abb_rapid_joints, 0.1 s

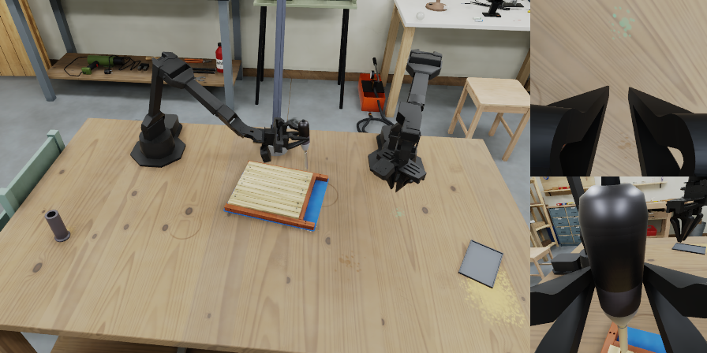R joints 66 19 101 123 37 47, 205 109 216, -11 99 -12, 99 11 -1, 36. L joints 15 -8 113 0 74 148, 359 392 151, 2 0 -100, 72 69 1, 17. Camera 1300 84 1005, -74 -7 -66, -10 100 0
T_ROB_R: MoveAbsJ [66.1,19.0,101.2,122.9,36.8,47.4], vmax, fine, tool0;
T_ROB_R: g_MoveTo 36.1;
T_ROB_L: MoveAbsJ [14.7,-8.3,113.4,-0.2,73.9,148.3], vmax, fine, tool0;
T_ROB_L: g_MoveTo 16.6;

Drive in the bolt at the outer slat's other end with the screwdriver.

T_ROB_R: MoveAbsJ [66.1,19.6,100.3,122.2,36.9,48.1], vmax, fine, tool0;
T_ROB_R: g_MoveTo 31.8;
T_ROB_L: g_MoveTo 16.5;
